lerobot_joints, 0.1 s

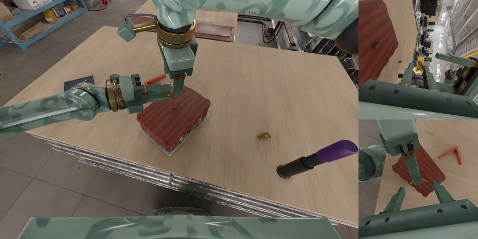R joints 112 13 -84 100 129 -111 16, 462 19 275, 16 8 -98, 94 30 18, 71. L joints 70 56 -77 126 86 -10 68, 463 37 233, 34 -93 -17, -11 -22 97, 25. Torso joints 264. Base. Head 0 56. Camera 169 0 526, 56 0 -83, 0 -100 0
{"right_j1.pos": 111.9, "right_j2.pos": 12.9, "right_j3.pos": -84.5, "right_j4.pos": 100.2, "right_j5.pos": 129.0, "right_j6.pos": -110.5, "right_j7.pos": 15.9, "right_grip.pos": 64, "left_j1.pos": 69.7, "left_j2.pos": 56.4, "left_j3.pos": -77.5, "left_j4.pos": 125.8, "left_j5.pos": 85.7, "left_j6.pos": -10.4, "left_j7.pos": 67.6, "left_grip.pos": 23, "t1.pos": 263.9, "forward.pos": 0.0, "left.pos": 0.0, "turn_left.pos": 0.0, "pan.pos": 0.0, "tilt.pos": 56.0}

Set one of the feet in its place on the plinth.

{"right_j1.pos": 109.4, "right_j2.pos": 12.5, "right_j3.pos": -85.3, "right_j4.pos": 100.4, "right_j5.pos": 125.7, "right_j6.pos": -109.2, "right_j7.pos": 15.6, "right_grip.pos": 61, "left_j1.pos": 69.7, "left_j2.pos": 56.4, "left_j3.pos": -77.4, "left_j4.pos": 125.8, "left_j5.pos": 85.6, "left_j6.pos": -10.3, "left_j7.pos": 67.7, "left_grip.pos": 17, "t1.pos": 264.0, "forward.pos": 0.0, "left.pos": 0.0, "turn_left.pos": 0.0, "pan.pos": 0.1, "tilt.pos": 55.9}
